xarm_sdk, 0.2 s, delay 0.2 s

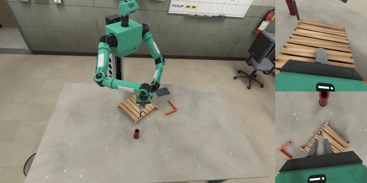R 704 -362 194, 0 -1 -100, -65 -76 1, 27. L 581 -218 42, 0 -83 -56, -100 0 0, 0. Base. Camera 1141 -926 1127, -46 51 -73, 69 72 8
right.set_servo_cartesian([704.3, -362.1, 194.1, 179.5, -0.2, -40.2])
right.set_gripper_position(207)
left.set_servo_cartesian([580.6, -217.9, 42.4, -179.8, -55.9, -90.3])
left.set_gripper_position(0)
base.move(0.0, 0.0, 0.0)

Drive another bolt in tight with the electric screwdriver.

right.set_servo_cartesian([704.1, -354.7, 192.6, 179.5, -0.1, -40.2])
right.set_gripper_position(106)
left.set_servo_cartesian([579.9, -216.9, 33.4, -180.2, -54.7, -90.0])
base.move(-0.1, -0.1, 0.0)
